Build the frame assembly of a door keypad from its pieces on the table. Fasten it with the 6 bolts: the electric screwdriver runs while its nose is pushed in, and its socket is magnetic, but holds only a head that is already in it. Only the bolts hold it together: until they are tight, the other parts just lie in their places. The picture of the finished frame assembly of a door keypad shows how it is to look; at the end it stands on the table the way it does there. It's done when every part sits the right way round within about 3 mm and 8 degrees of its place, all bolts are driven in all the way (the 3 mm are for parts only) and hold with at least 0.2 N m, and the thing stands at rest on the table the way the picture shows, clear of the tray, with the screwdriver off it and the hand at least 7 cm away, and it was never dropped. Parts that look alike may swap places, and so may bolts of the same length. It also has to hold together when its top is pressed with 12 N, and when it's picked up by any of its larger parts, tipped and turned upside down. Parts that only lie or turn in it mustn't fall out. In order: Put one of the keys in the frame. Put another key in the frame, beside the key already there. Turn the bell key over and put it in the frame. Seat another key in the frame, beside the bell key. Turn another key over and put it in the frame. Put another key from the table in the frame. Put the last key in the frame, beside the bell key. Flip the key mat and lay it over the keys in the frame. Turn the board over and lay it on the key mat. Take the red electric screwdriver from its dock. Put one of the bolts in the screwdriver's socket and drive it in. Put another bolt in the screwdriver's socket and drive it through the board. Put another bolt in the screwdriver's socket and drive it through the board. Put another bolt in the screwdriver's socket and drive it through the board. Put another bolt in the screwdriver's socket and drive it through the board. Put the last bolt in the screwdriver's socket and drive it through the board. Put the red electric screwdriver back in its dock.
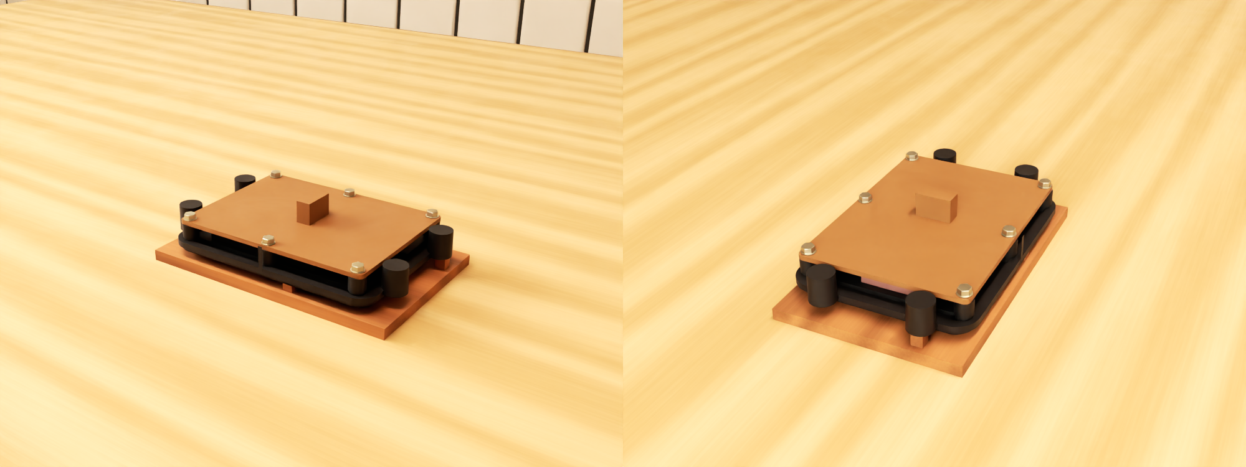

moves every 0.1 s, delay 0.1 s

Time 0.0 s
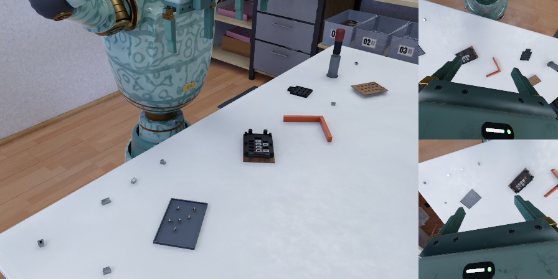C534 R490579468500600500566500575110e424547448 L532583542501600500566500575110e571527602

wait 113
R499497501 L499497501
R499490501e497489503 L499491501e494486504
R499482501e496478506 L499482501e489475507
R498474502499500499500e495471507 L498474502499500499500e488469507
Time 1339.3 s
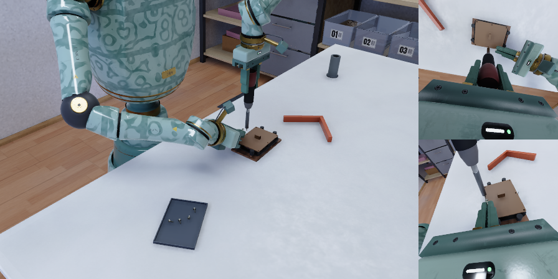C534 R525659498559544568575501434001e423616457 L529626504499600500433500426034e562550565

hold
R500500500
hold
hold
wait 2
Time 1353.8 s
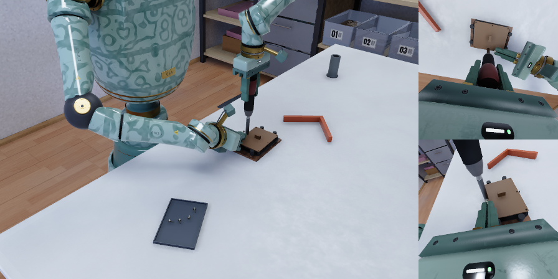C534 R526661499560543568575500434001e424617459 L529632504499600500433500426034e563560566

hold
hold
hold
hold
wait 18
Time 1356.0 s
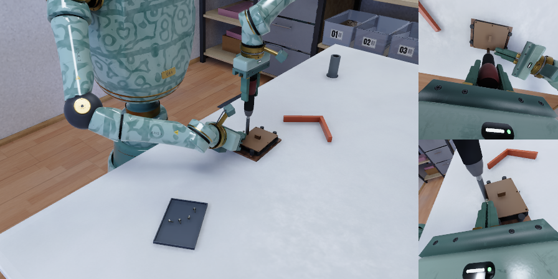C534 R526661499560543568575500434001e424617459 L529632504499600500433500426034e563560566

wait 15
L500502500
L500501500
L500499501
L500497501
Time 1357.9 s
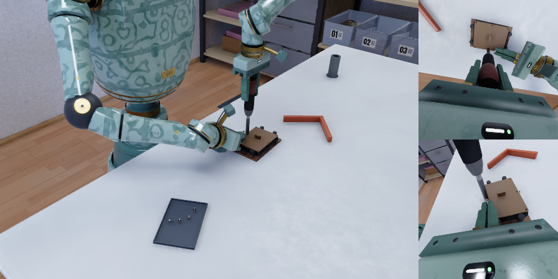C534 R526661499560543568575500434001e424617459 L529632504499600500433500426034e563560566

L499491501
L499483501
R499500500 L499475501
R498498498 L500473500
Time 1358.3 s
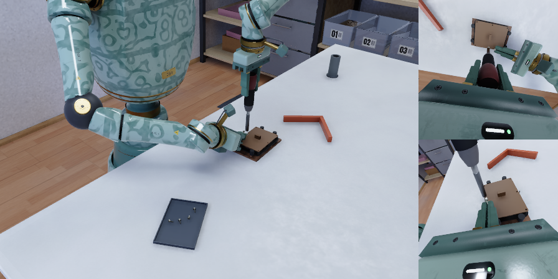C534 R526661499559543568575500434001e424617459 L529627505499600500433500426034e564558567

R495493495 L500473500
R491487491 L499473500
R485484486502500499500 L498473500
R479481482504500497500 L499474500
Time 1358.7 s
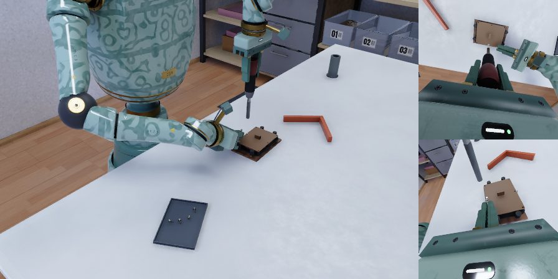C534 R523658496560543568575500434001e422616456 L529616505499600500433500426034e564551568

R474480478507500494500 L498475498
R470481475509500492500 L496477496
R471484477509500492500 L490482491
R476486483509500492500 L484488486
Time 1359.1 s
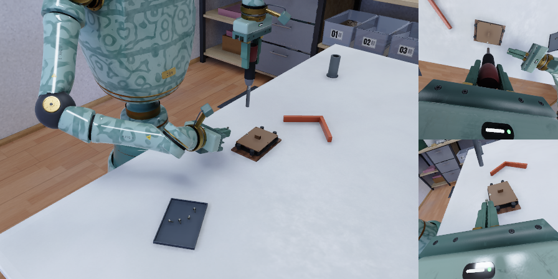C534 R513651487563533571575500434001e409614453 L528607504499600500433500426034e563545567

R484489491507500494500 L477493480
R492493498505500496500 L472497476
R498496503 L470499475
R502498505 L471500476
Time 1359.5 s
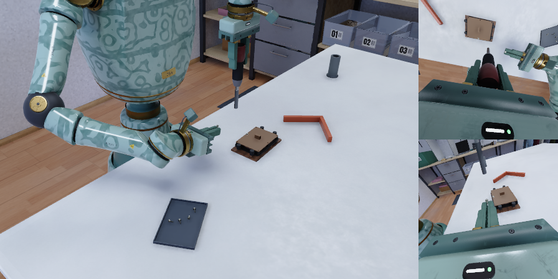C534 R506646483565520573575500433001e402614454 L518604494499600501433500426034e557543557

L476501479499499500500
R501499502 L482503484
L489504491
L495504496
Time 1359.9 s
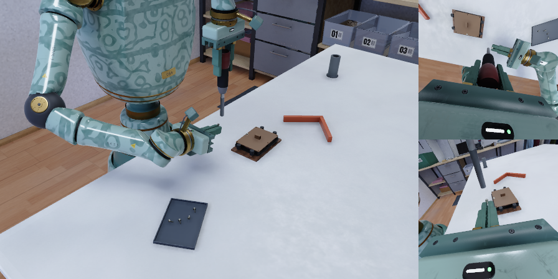C534 R507646484565520573575501434001e403614455 L508605486499600500434500425034e549544547

hold
L500500500
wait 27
R500499501
R501497502
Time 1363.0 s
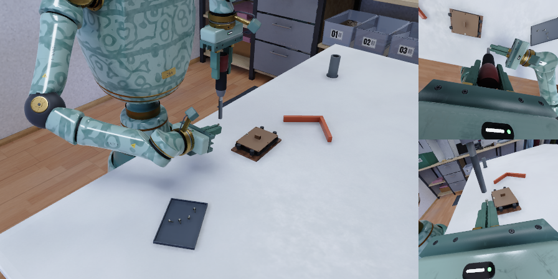C534 R507646484565520573575501433001e403614455 L508606485499600500434500425034e548545546

R502495503
R502494503
R502494503
R501494502
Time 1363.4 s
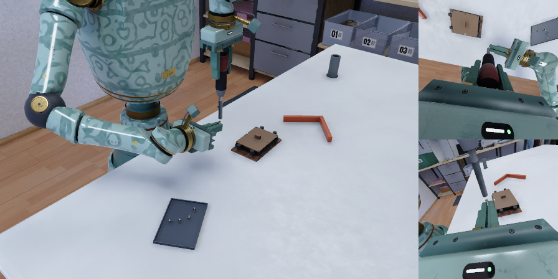C534 R507644485565520573575501434001e403614454 L508606485499600500434500425034e548545546

R500495502
R500496501
hold
hold
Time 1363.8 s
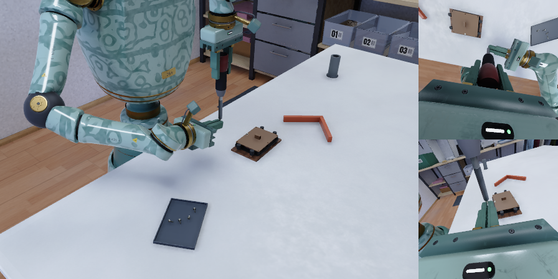C534 R508642485565520573575501433001e403614454 L508606485499600500434500425034e548545546

hold
R499499501
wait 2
L499499501500501500500
L499500501500508500500
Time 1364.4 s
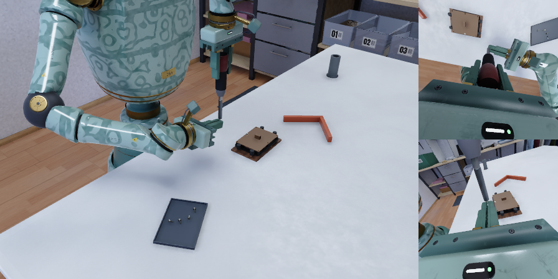C534 R508642485565520573575501433001e403613454 L508606485499600500434499425034e548545546

L499501500500517500500
L499500500500522500500
L499500500500523500500
L499500501500523500500
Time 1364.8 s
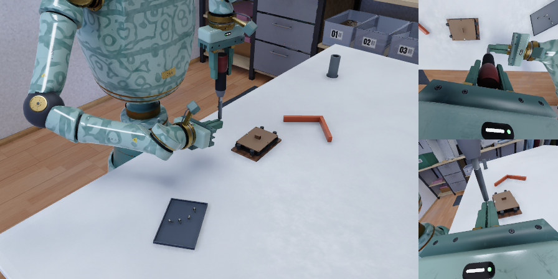C534 R508642485565520573575501433001e403613454 L508607485499600501417500444034e548544545

L500499501500524500500
L500498501500524500500
L500498501500523500500
L500498501500523500500
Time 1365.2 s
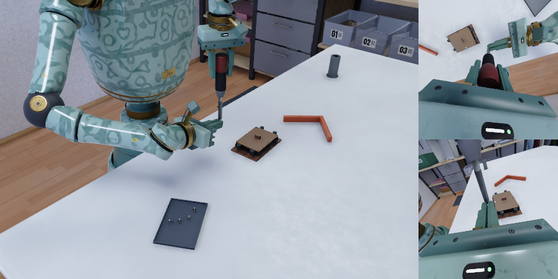C534 R508642485565520573575501433001e403613454 L508607486500600501403500476034e547543545

L500498500500523500500
R500500500 L500499500500523500500
L500499501500523500500
L499498501500523500500
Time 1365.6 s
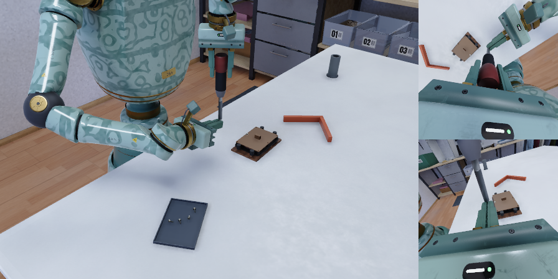C534 R508642485565520573575501433001e403613454 L508607486500600501401500511034e547542546

L499498501500523500500
L499498501500523500500
L500499501501523500500
L500499501501523500500
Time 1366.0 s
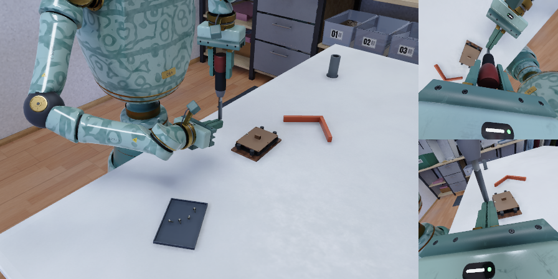C534 R508642485565520573575500434001e403613454 L508607486500600500408500540034e546540546

L500499501500523500500
L499498501500524500500
L499498501501523500500
L499498501501515500500
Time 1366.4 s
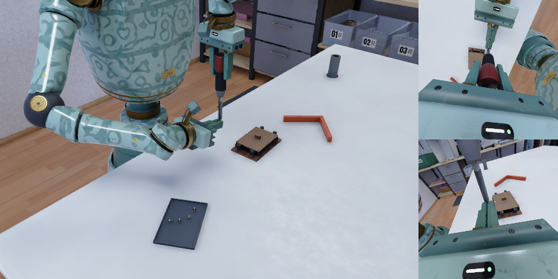C534 R508642485565520573575501434001e403613454 L508607486500600500431500572034e546539546

L500499501500506500500
hold
hold
L499498501501500500500
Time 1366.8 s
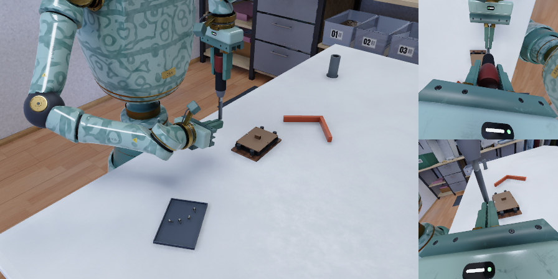C534 R508642485565520573575501433001e403613454 L508607486500600500438500578034e546539546

hold
hold
hold
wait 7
R500500500500500500514
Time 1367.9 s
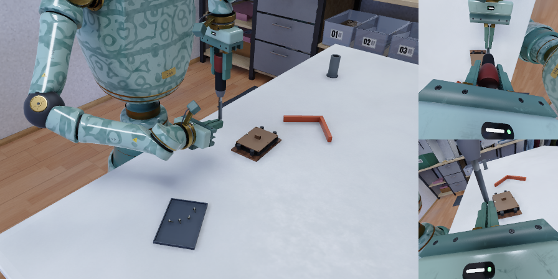C534 R508642485565520573575501434001e403613454 L508607486501600500438500578034e546539546

R500500500500500500508
hold
L500499500
R498499500
R496500497
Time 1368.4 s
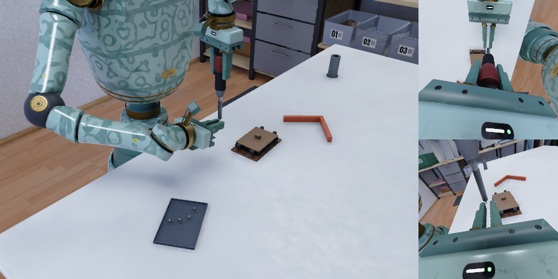C534 R508642485565520573575501434009e403614454 L508607486500600501438499578034e546539546

R493501491498500500500
R489502483494499501500
R485504475488498502500 L500499501500498500500
R483508468481496503500 L501500501500494500500
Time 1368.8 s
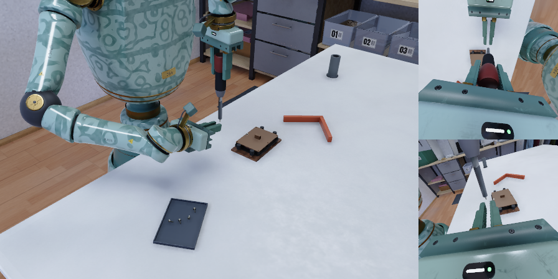C534 R505643481565523573575498434009e401612452 L508607486500600501438499578034e546539546

R484510463475494504500 L503502503500488500500
R485510459471492505500 L505503504499481500500
R486509458469490507500 L507505505499475500500
R487508457468489508500 L508506507500469500500
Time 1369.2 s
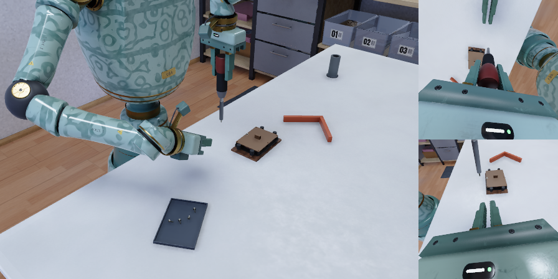C534 R498647466557550565581481444009e399601445 L509608487500600501425500566034e547540547

R487509457469487509500 L509507507501466500500
R487510457470485510500 L510507507500465500500
R488509457471484511500 L510507507500466500500
R488508457472483512500 L509507507500466500500
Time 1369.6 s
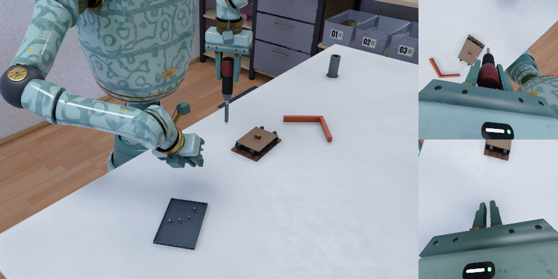C534 R493651447538581544592472471009e403591438 L513611489500600501403500524034e551543549

R488509457474483514500 L509506507500465500500
R488511457476483515500 L508507507500465500500e508513508
R488513460480484514500 L509507506500466500500
R489517464485488511500 L509508506500466500500
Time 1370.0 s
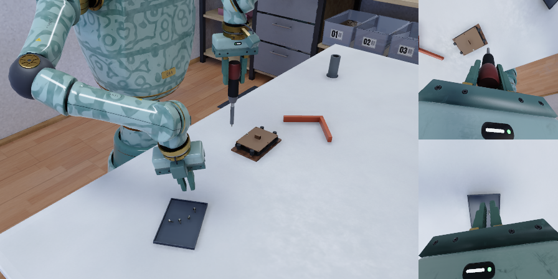C534 R487655429513598516599486504009e412583435 L517615492499600500404499473034e554547553

R490521472490492508500 L508510506501469500500
R494520480495496504500 L507511506501474500500
R497517489498498501500 L504513505500481500500
R498511496 L502514503500489500500
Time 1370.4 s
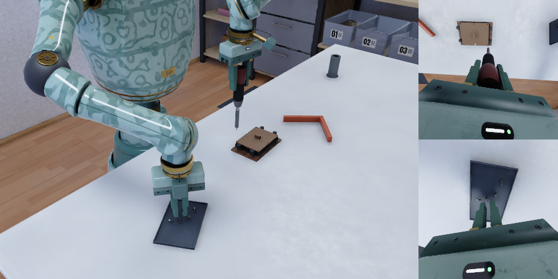C534 R483663416500600501598500518009e419583435 L521619494499600501426500433034e557553556

R499506500 L501513501500495500500
L500509500
L499505500
hold
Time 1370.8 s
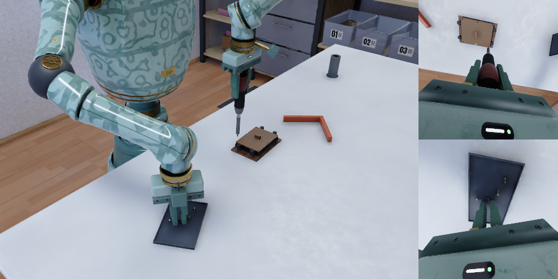C534 R483666414500600501598500518009e419585436 L521625495499600501433499426034e557557556

hold
L500498501
hold
hold
hold
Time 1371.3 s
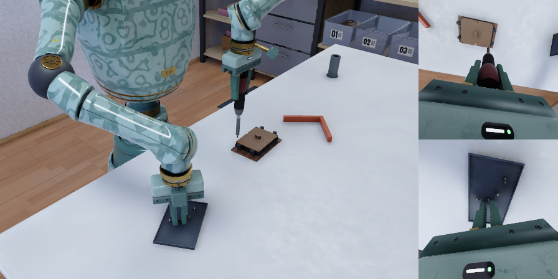C534 R483666414500600501598500518009e419585436 L521626495499600501433499426034e557557556

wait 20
R500499501500499500500
R501499501500498500500
R501500501500496500500
R501501500500495500500
R501502500500494500500
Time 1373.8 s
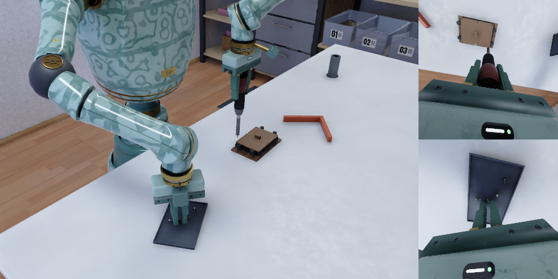C534 R483667415500600501597500522009e420585436 L521626495499600501433499426034e557557556

R501502501500494500500
R501503502499496500500
R500503501499498500500
R499503501500499500500
